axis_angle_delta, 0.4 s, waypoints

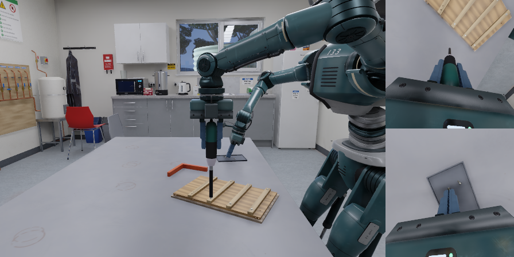R 432 -299 25, 34 0 -94, -2 -100 0, 2. L 525 285 232, 0 0 -100, -100 1 0, 30. Base. Camera 529 948 404, 7 -98 -19, -100 -7 -1

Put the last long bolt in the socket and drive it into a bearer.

right position: -0.2 0.0 0.0; rotation: -0.11 -0.99 -0.01 5.2; gripper: 1.0
left position: 0.0 0.0 0.1; gripper: 0.0
base: 0.0 0.0 0.0
